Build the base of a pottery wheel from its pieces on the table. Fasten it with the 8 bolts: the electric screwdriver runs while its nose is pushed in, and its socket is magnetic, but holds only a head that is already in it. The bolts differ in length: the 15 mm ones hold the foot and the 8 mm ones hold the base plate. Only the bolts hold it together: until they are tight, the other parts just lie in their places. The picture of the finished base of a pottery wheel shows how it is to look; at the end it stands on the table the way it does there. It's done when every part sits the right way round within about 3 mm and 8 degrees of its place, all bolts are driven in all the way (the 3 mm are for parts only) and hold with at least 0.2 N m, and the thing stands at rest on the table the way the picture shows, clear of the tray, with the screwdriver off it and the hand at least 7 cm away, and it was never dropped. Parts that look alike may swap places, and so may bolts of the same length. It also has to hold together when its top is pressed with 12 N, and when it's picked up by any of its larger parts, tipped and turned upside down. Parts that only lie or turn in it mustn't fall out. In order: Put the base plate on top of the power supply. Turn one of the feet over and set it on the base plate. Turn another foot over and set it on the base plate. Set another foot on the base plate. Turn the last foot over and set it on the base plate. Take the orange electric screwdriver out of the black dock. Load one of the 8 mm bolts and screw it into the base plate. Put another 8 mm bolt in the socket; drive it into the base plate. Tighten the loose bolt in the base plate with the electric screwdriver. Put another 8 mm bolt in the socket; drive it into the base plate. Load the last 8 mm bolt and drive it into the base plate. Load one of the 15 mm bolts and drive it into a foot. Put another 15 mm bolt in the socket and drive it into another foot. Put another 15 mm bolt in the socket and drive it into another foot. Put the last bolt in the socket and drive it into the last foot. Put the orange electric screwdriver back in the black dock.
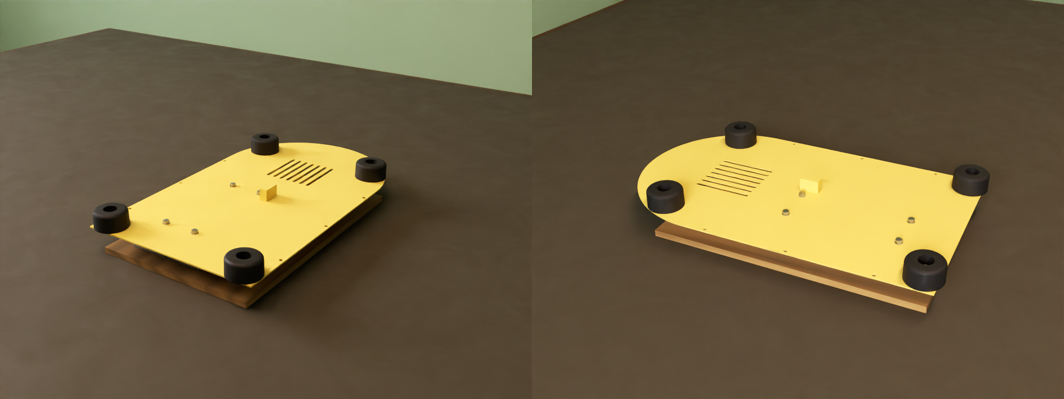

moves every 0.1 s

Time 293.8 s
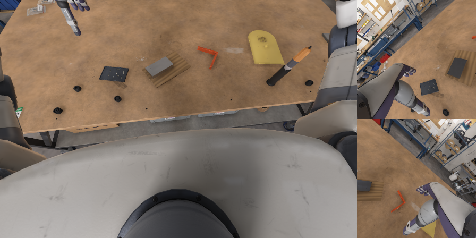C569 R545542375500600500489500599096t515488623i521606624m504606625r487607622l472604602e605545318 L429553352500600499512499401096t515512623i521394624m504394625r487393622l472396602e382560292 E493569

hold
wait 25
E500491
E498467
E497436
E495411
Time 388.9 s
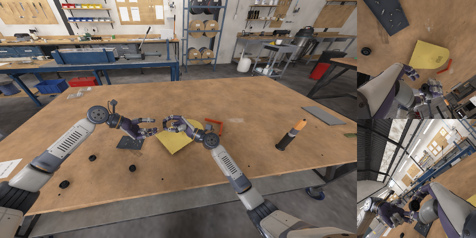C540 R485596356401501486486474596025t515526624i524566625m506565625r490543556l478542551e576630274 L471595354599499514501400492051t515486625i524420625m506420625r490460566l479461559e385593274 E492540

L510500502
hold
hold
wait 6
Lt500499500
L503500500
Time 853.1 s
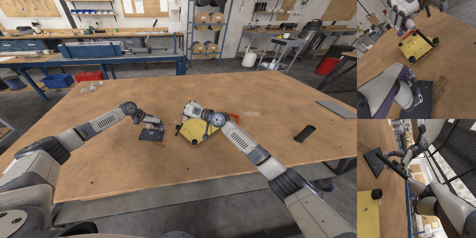C542 R511606388476556580410456505000t535564603i520538568m505537568r491533564l478531561e590602284 L468633371513598486411505455004t517467606i518439608m507456574r490460566l479461560e392585303 E512542

R500499500499500500500 L500500500500500500500
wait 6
Rm500509490r498510489
hold
hold
hold
L500501500
L501507497
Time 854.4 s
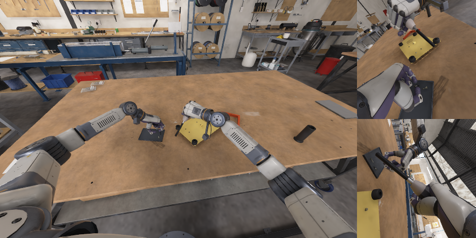C542 R511606388476556579411456505000t535564603i520538567m506537567r490533564l478531561e590601284 L468633371513598486411505455004t517467606i518439608m507456574r490460566l479461560e392585303 E512542

L502515495
Rr499510489 L502521494
L502523496
L501517498
L500510499
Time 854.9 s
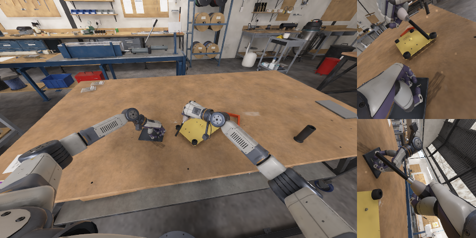C542 R511606388476556579411456505000t535564603i520538567m506537567r491533563l478531561e590601284 L469642369513598485411505455004t517467606i518439608m507456574r490460566l479461560e393589302 E512542

L500504500
hold
hold
Rm499509490
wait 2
L500501500
hold
L500502499
R500500500 L500503499t500499500
Lt500497499i500503499m500500498r500500499l500500499
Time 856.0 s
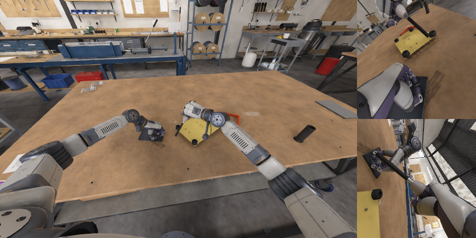C542 R511606388476556579411456505000t535564603i520538567m505537567r491533563l478531561e590601284 L469644369513598486411505455004t517467606i518439608m507456574r490460566l479461560e393589302 E512542

L500502500m500500497r500500497l500500497
L500502500m500500497l501500497
Lt500498500m500500497r500500497
Li500501500m500500497r500500497l501499498
L500502500m500500497
Lt500499500i500501500m500500497r500499498l500499498
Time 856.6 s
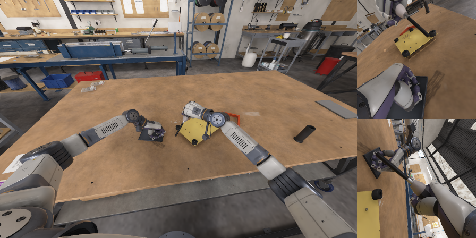C542 R511607388476556579411456505000t535564603i520538567m505537567r491533563l478531561e590602284 L469644369513598486411505455000t518463604i519443607m507456568r490460561l479460555e393589302 E512542

Rm500509490l501508486 Li500501500r500499498
Li500501500l500499499
L500502499t500499501i500501500r500499499l500499499
Li500501500
Rl500508486
L501502500t500499501i500501500
